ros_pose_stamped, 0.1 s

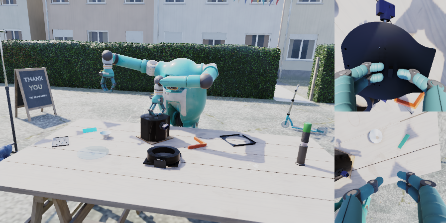R 399 -389 297, 0 0 -100, 1 -100 0, 29, tips 0 -24 146, 12 23 146, -12 23 146. L 378 -16 151, 7 -3 -100, -91 40 -8, 25, tips 0 22 129, 12 -20 131, -12 -21 130. Base. Camera 1717 657 587, -88 -39 -26, -41 91 3
right_pose: {position: {x: 0.3989, y: -0.3891, z: 0.2972}, orientation: {x: -1.000, y: -0.003, z: 0.000, w: 0.001}}
right_gripper: {position: 0.0292}
right_thumb: {thumb_x: 0.0000, thumb_y: -0.0236, thumb_z: 0.1455}
right_index: {index_x: 0.0115, index_y: 0.0226, index_z: 0.1463}
right_middle: {middle_x: -0.0115, middle_y: 0.0227, middle_z: 0.1465}
left_pose: {position: {x: 0.3777, y: -0.0158, z: 0.1510}, orientation: {x: -0.545, y: 0.838, z: -0.034, w: 0.020}}
left_gripper: {position: 0.0255}
left_thumb: {thumb_x: 0.0000, thumb_y: 0.0222, thumb_z: 0.1292}
left_index: {index_x: 0.0115, index_y: -0.0202, index_z: 0.1307}
left_middle: {middle_x: -0.0115, middle_y: -0.0206, middle_z: 0.1305}
base: {forward: 0.0000, left: 0.0000, turn_left: 0.000}

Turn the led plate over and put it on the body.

right_pose: {position: {x: 0.3990, y: -0.3891, z: 0.2973}, orientation: {x: -1.000, y: -0.003, z: 0.000, w: 0.001}}
right_gripper: {position: 0.0296}
right_thumb: {thumb_x: 0.0000, thumb_y: -0.0237, thumb_z: 0.1456}
right_index: {index_x: 0.0115, index_y: 0.0226, index_z: 0.1461}
right_middle: {middle_x: -0.0115, middle_y: 0.0226, middle_z: 0.1463}
left_pose: {position: {x: 0.3780, y: -0.0152, z: 0.1491}, orientation: {x: -0.545, y: 0.837, z: -0.034, w: 0.021}}
left_gripper: {position: 0.0288}
left_thumb: {thumb_x: 0.0000, thumb_y: 0.0256, thumb_z: 0.1315}
left_index: {index_x: 0.0115, index_y: -0.0203, index_z: 0.1307}
left_middle: {middle_x: -0.0115, middle_y: -0.0204, middle_z: 0.1303}
